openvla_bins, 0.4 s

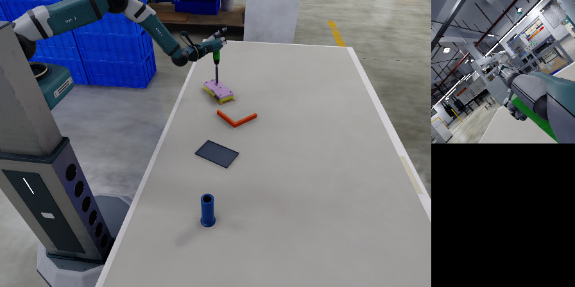R 18 -494 1367, 33 -59 74, 94 10 -34, 0, tips 67 95 79, 22 46 79, 5 45 78. Base. Camera 1551, 0 -75 -66

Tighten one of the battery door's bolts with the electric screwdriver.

128 136 134 134 136 118 0 128 128 128 128 128 128 128 128 128 128 128 128
